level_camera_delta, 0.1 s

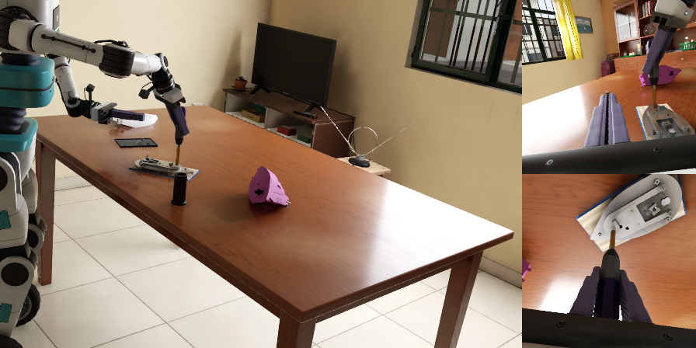R -205 570 2060, 36 88 30, -62 -2 79, 29. L -376 586 2218, 99 0 -16, -16 0 -99, 2. Base. Camera 726, 4 32 95, 99 -12 0

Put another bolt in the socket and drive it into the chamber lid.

R500504497498500499490 L500500500500500500498 B500500500
